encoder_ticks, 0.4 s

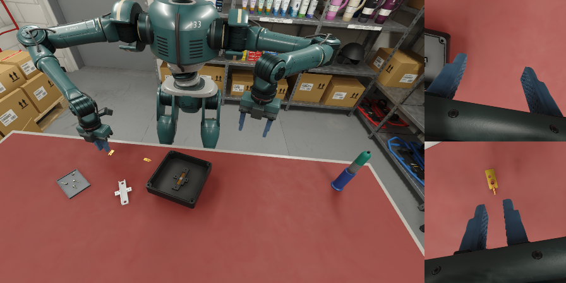R joints 84 63 -114 112 -105 64 -120, 380 -294 58, -1 0 -100, 12 99 0, 21. L joints 97 65 -92 114 -85 93 -147, 409 290 257, 0 0 -100, 26 96 0, 70. Torso joints 413. Base. Camera 899 171 677, -70 -2 -71, -8 100 5
2999,2763,753,3324,855,2779,688,21,3154,2792,1007,3344,1080,3107,378,70,413,0,0,2048

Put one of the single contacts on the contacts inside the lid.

2977,2752,748,3308,838,2756,693,15,3154,2792,1006,3344,1080,3107,378,70,413,0,0,2048
